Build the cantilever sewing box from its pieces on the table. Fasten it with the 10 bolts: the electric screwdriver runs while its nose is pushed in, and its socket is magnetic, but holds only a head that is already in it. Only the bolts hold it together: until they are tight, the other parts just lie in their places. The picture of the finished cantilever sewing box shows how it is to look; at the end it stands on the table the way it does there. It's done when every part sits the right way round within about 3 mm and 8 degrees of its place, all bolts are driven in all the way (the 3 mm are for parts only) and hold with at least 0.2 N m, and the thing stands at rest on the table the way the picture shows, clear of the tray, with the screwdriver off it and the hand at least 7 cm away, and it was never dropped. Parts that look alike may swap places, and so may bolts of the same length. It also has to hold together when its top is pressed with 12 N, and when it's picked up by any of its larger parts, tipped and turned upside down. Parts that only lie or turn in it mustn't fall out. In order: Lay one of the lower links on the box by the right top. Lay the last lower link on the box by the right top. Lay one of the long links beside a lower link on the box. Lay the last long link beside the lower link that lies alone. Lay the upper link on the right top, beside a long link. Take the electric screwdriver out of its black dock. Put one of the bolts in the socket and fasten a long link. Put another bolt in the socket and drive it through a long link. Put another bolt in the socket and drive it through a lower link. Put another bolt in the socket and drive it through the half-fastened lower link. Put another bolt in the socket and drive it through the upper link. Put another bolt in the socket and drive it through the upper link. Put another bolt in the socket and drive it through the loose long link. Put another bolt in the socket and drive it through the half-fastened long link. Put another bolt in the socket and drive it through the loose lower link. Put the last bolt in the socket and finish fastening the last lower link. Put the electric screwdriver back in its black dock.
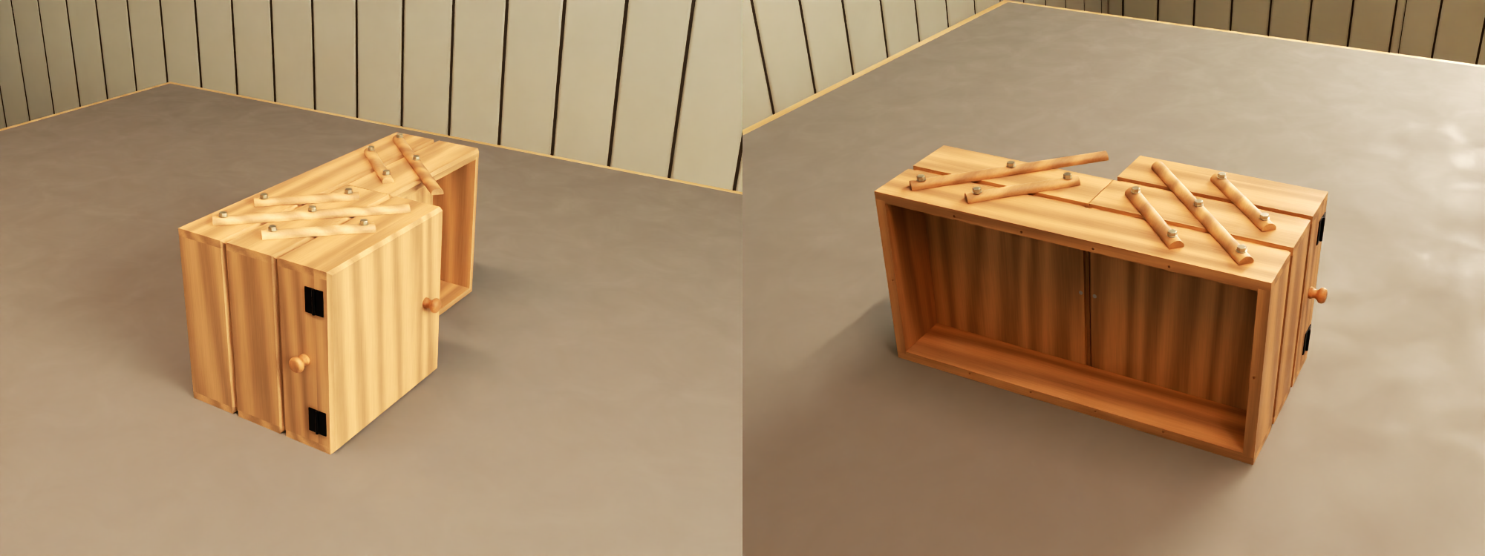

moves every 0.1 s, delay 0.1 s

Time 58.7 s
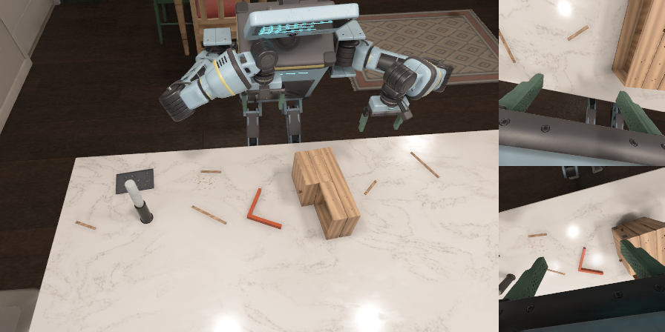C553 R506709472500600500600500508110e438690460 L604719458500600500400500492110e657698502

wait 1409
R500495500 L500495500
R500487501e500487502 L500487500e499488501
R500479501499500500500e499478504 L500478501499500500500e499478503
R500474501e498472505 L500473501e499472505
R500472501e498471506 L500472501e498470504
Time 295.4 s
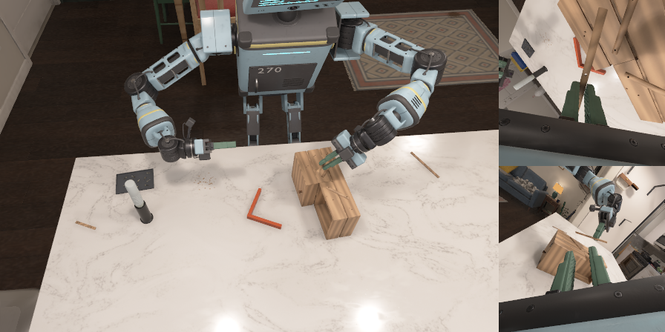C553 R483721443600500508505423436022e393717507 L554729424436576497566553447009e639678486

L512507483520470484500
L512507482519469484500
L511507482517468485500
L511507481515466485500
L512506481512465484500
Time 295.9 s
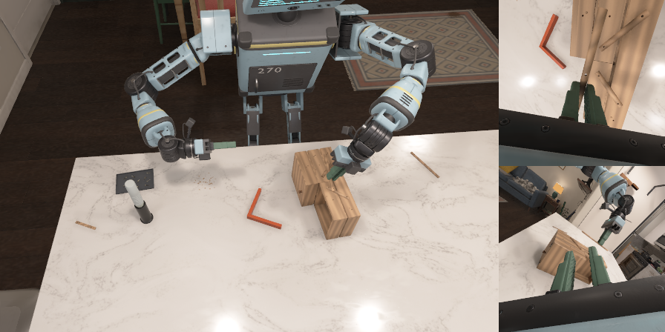C553 R483721443600500508505423436022e393717507 L561733415461592498591539512009e625666480

L513505481510466484500
L513504481508465484500e468501489
L511505483506467485500e472510489
Re500497500 L509507486504472488500
L507507489503478490500e480513492
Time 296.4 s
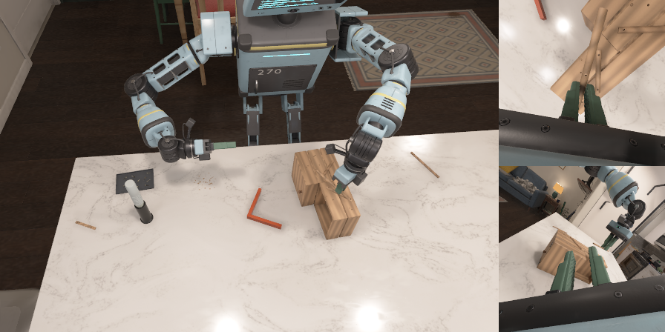C553 R483722443600500508505423436022e392718507 L567736405490600499571508570009e608665474

Re501495500 L505504490501484493500
L504515497502491495500
L501501497499496498500
L500507502
hold
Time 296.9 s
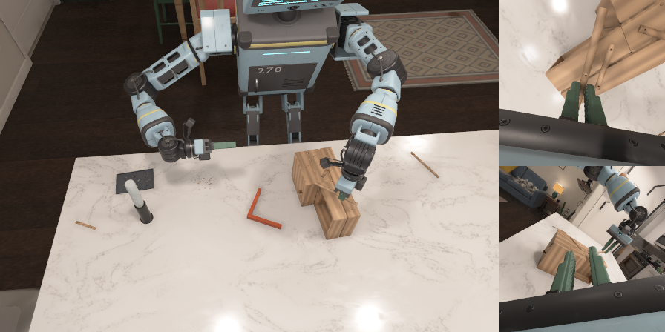C553 R483722443600500508505423436022e393716507 L569739402500600500554500584009e600669472

hold
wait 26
L500501500
L500504500
L499508500
L499512500
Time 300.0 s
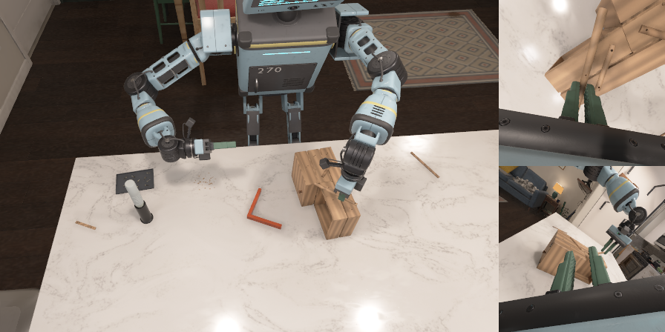C553 R483721443600500508505423436022e393716507 L569740402500600500555500584009e600670471

L499513501
L499513501
L500511501
L500510500
L500508500
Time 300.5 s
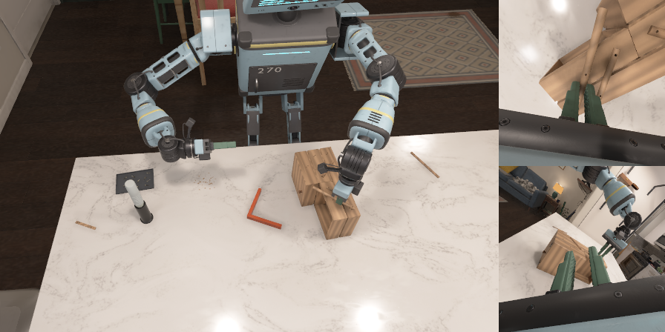C553 R483721443600500508505423436022e393716507 L569747402500600500555500584009e600673471

L500506500
L500504500
L501503500
L501503500
L501503500
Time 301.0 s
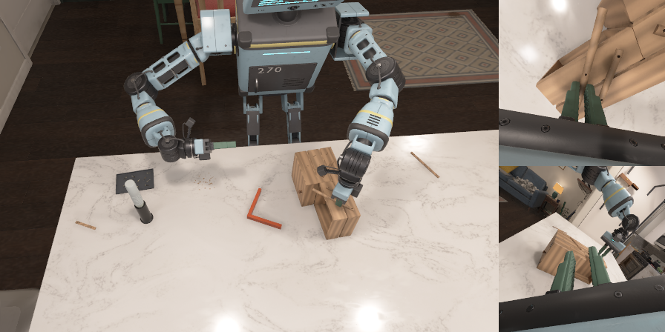C553 R483721443600500508505423436022e393716507 L569749402500600500555500584009e600674471

L500502500
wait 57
L500501500
L500500500500500500513
hold
L501499500
hold
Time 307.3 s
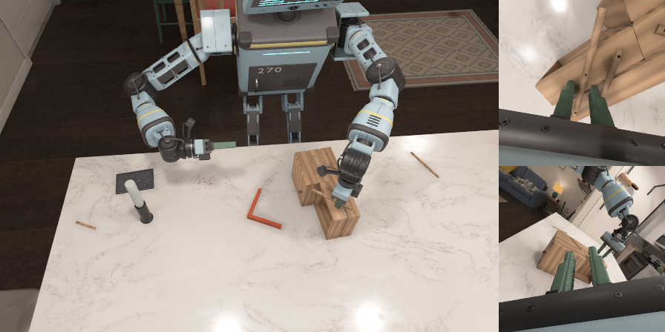C553 R483721443600500508505423436022e393716507 L569750402500600500555500584022e600674471

L500499500
L499498500
L499496499
L500492500
L502489501500501500500
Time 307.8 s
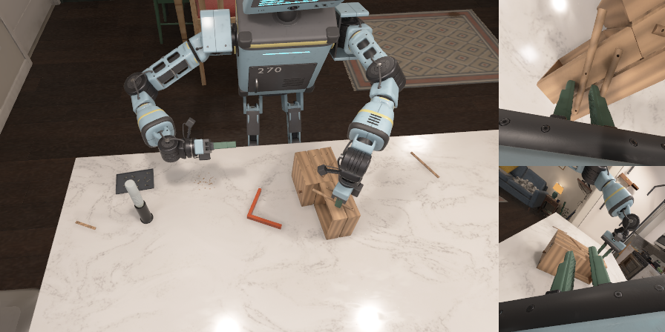C553 R483721443600500508505423436022e393716507 L569748402500600500555501584022e600674471

L506487504500506500500
L512489508500512500500
L521494512500520500500
L528501517501527500500
L535508522501534500500
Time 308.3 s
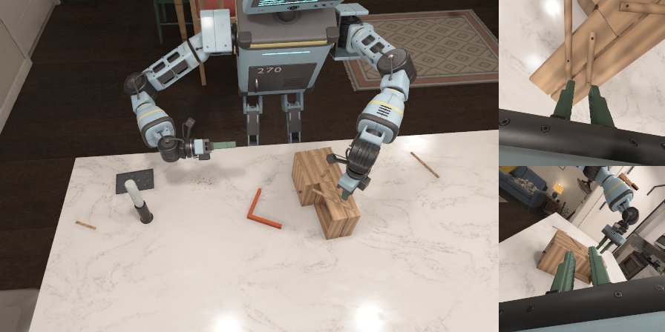C553 R483721443600500508505423436022e393716507 L576743407500600499573501569022e608669473

L541513527500540500500
L543514528500542500500
L543514529500542500500
L543515529500543500500
L544515529501543500500
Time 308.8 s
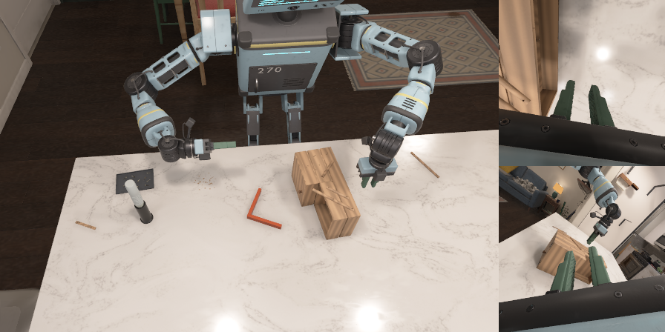C553 R483721443600500508505423436022e393716507 L598750421500600499600500500022e632669483

L543514527501543500500e539516529
L543513526500544500500
L544513526500544500500
L544512525500543500500
L543514527501543499500
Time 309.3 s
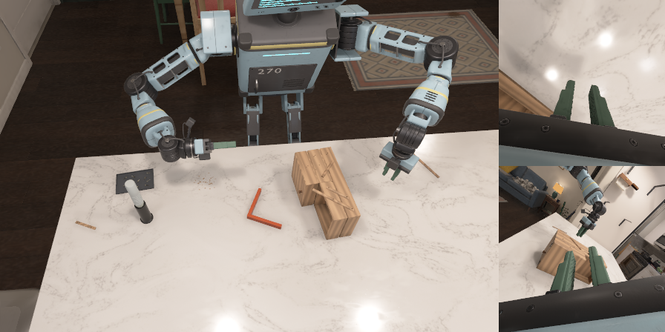C553 R483721443600500508505423436022e392717506 L622757436499600499568500427022e653676500

L541513528501543499500
L541513529500544500500
L541514530500543500500
L542514529500542500500
L542514527501543500504
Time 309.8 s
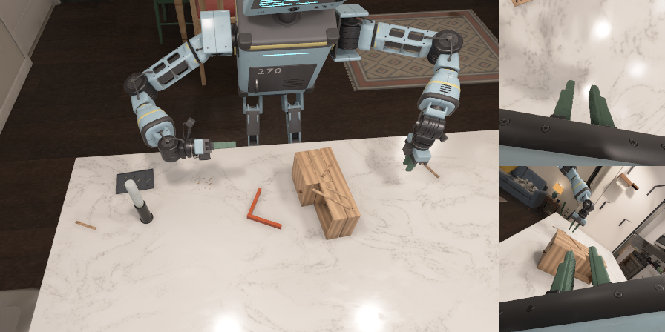C553 R483721443600500508505423436022e392717506 L645765452499600499494499400022e665683520

L542515525501543500500
L542515525500542500500
L541514524500539499497
L536513521500534499500e504503519
L526511515500525500500
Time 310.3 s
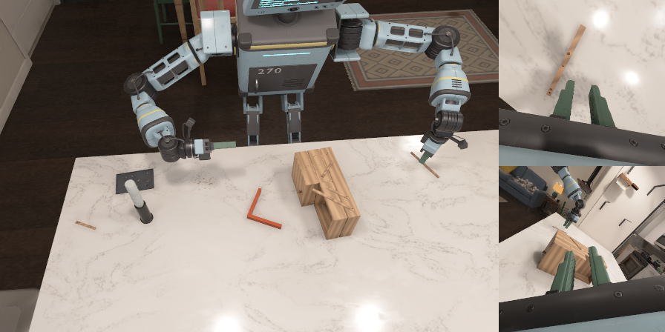C553 R483721443600500508505423436022e392717506 L667773466500600500427500432023e670688536

L517508510500517500500
L508507506500509500500
L503504502
L501502501
hold
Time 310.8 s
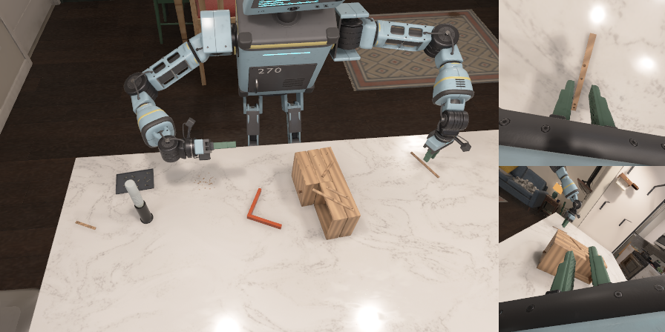C553 R483721443600500508505423436022e393717507 L674776469499600499414499449023e671689540

hold
hold
hold
L499500500500501500500
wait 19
L500502500
L500504500
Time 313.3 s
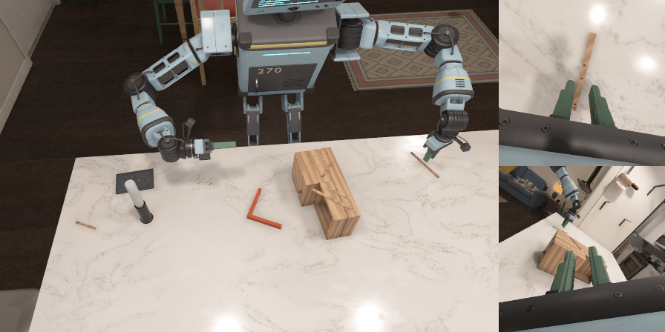C553 R483721443600500508505423436022e393717507 L674776470499600499414499450023e671689540

L500508500
L500512499500500500503
L500515500
L500515501500500500492
L501513500
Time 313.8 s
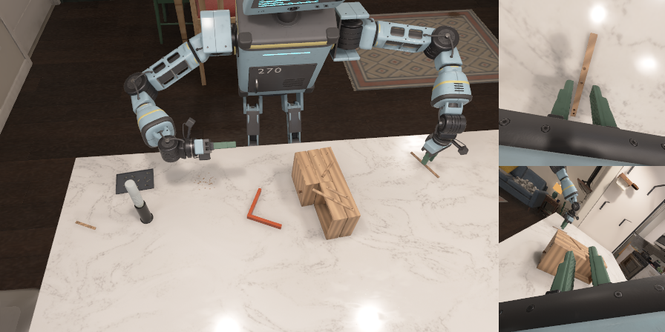C553 R483721443600500508505423436022e393717507 L674781469499600500414499450026e671690538

L500511499
L500508499
L501505500
hold
L500501500500500500503
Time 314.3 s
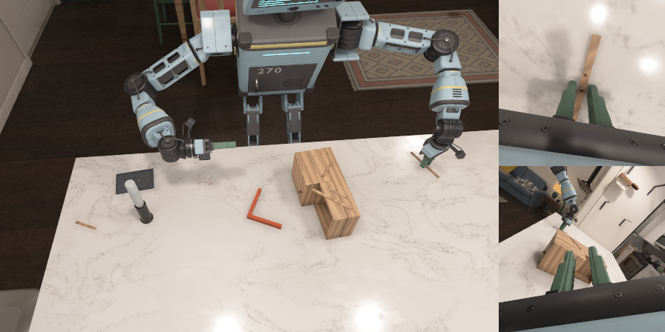C553 R483721443600500508505423436022e393717507 L674787469499600500414499450019e670691535

L500501500500500500490
hold
hold
hold
hold
L499500500500500500497
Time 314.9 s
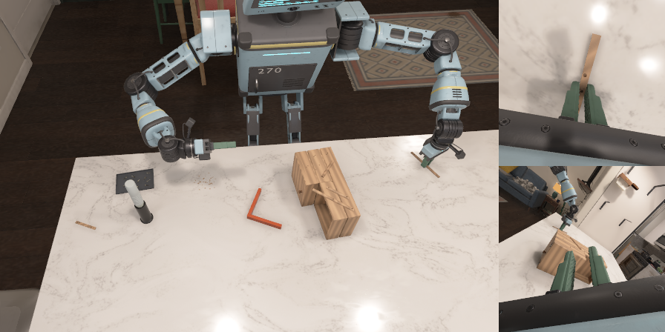C553 R483721443600500508505423436022e393717507 L674787469499600500414499450010e670691535

L499500500500500500506
hold
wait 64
R501500500
R505499501 L501497500
R511498503 L501493500
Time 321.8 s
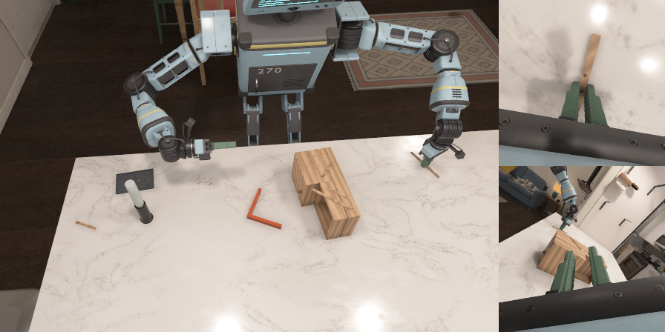C553 R483721443600500508505423436022e393717506 L674787469499600500414499450010e670691535

R520497504 L501489501
R529496506500500500504 L499487500
R538495508 L494484499500499502500
R543496509e512505486 L486482497500499504500
R546496509 L477481495500499507500
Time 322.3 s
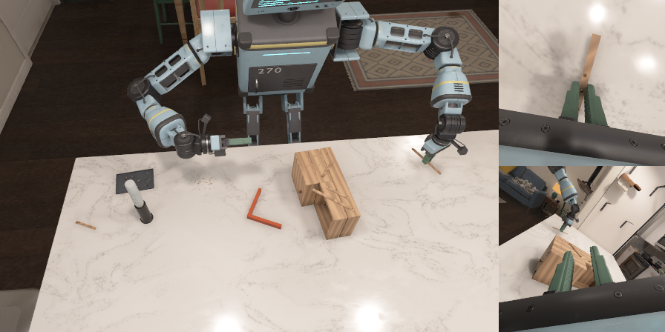C553 R498719446600500508505423436026e396719503 L672780469498600499414498449010e671690538

R544496508 L468481494500499510500
R540498507 L459483493499498513500
R533497506 L453482492499497516500
R524497504500500501503 L450480492500497517500
R516499502 L450479492500498517500
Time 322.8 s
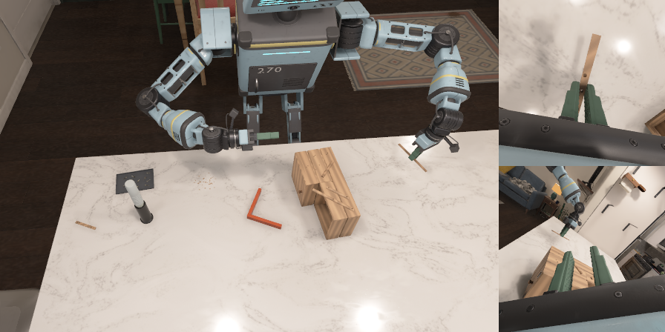C553 R520718450600500508505423436026e404723494 L652770465475597498419478446010e671689539

R509499501500501500495 L449479492499498517500
R505500501 L449479491499497518500
L449479492500497518500
L449480493500498517500
L449481493500498517500
